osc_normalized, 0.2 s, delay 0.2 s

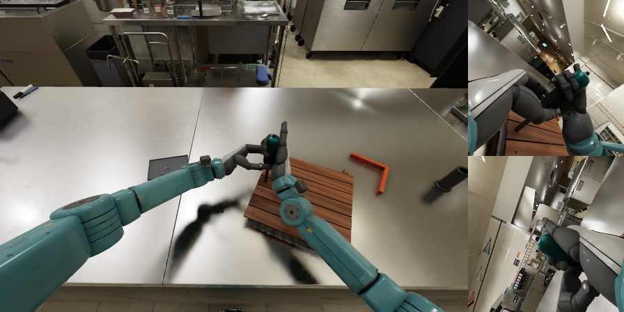R 559 -62 219, 47 79 39, 86 -51 -2, 0, tips 66 96 78, 20 29 81, 5 25 66. L 533 -102 145, -35 -94 7, -94 35 0, 27, tips 15 -26 124, 20 -69 125, 3 -67 125. Base. Head 0 48. Camera 150 0 591, 67 0 -74, 0 -100 0

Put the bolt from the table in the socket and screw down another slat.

[-0.001, 0.006, 0.022, 0.000, 0.000, 0.000, 1.00, 0.000, 0.000, 0.000, 0.000, 0.000, 0.000, 0.000, 0.000, 0.000, 0.000, 0.000, 0.016, 0.000, 0.000, 0.000, 0.74, -0.014, 0.080, 0.044, 0.002, -0.058, 0.027, -0.004, -0.028, 0.011, 0.000, 0.000, 0.000, 0.000, 0.000]
